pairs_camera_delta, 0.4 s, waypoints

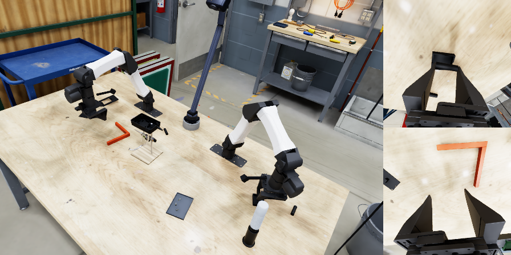R -473 -62 1360, -5 78 62, 79 41 -46, 75. L 286 279 1122, -6 68 73, 18 -72 67, 49. Camera 921, 9 -80 -60

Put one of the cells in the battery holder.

L: position x=-6 y=+7 z=+4 rotation rx=-0.1 ry=-0.4 rz=+0.0 grip=-5
